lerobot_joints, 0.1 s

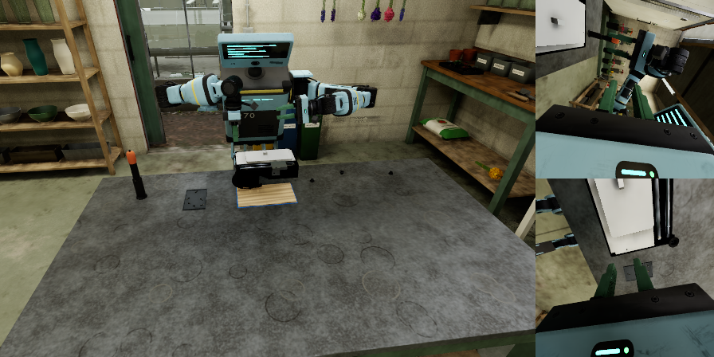R joints 135 28 -83 96 -76 101 -22, 502 -108 1040, 2 1 -100, 100 4 2, 31. L joints 123 61 -86 118 -16 34 21, 452 81 1117, 2 -99 -12, 1 -12 99, 27. Torso joints 364. Base. Camera 1695 -89 1593, -84 8 -54, 10 100 0
{"right_j1.pos": 134.9, "right_j2.pos": 27.8, "right_j3.pos": -83.4, "right_j4.pos": 95.8, "right_j5.pos": -76.4, "right_j6.pos": 101.1, "right_j7.pos": -22.2, "right_grip.pos": 28, "left_j1.pos": 123.4, "left_j2.pos": 61.1, "left_j3.pos": -85.6, "left_j4.pos": 118.4, "left_j5.pos": -16.1, "left_j6.pos": 33.7, "left_j7.pos": 21.3, "left_grip.pos": 25, "t1.pos": 364.3, "forward.pos": 0.0, "left.pos": 0.0, "turn_left.pos": 0.0}

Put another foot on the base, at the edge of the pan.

{"right_j1.pos": 134.9, "right_j2.pos": 27.7, "right_j3.pos": -83.4, "right_j4.pos": 95.8, "right_j5.pos": -76.4, "right_j6.pos": 101.1, "right_j7.pos": -22.2, "right_grip.pos": 28, "left_j1.pos": 130.5, "left_j2.pos": 65.6, "left_j3.pos": -89.4, "left_j4.pos": 116.5, "left_j5.pos": -22.5, "left_j6.pos": 43.1, "left_j7.pos": 28.7, "left_grip.pos": 25, "t1.pos": 364.3, "forward.pos": 0.0, "left.pos": 0.0, "turn_left.pos": 0.0}
